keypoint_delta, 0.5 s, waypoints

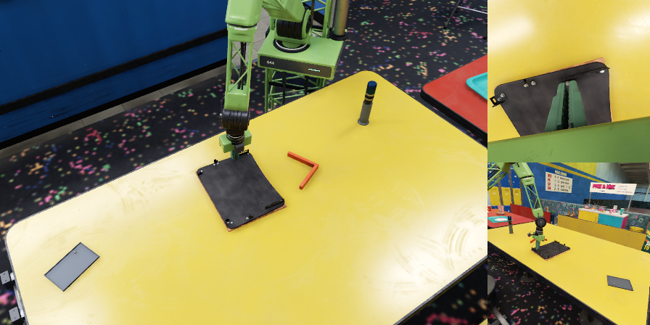R -69 1180 1115, -6 99 14, 90 0 43, 5. Base. Camera 1971, -2 73 68, 100 3 0

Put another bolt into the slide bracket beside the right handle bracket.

R499511500505499502496499498 B500500500
